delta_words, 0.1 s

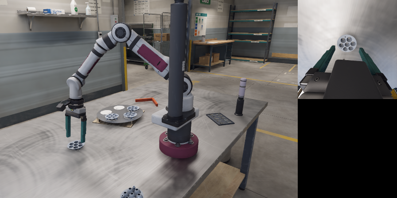R -324 458 816, -9 99 -11, 86 2 -50, 80. Camera 510, 0 33 94, 100 1 0

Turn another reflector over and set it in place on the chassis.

R left 3 down 8 away 1 tipaway 5 ccw 4 tipright 4
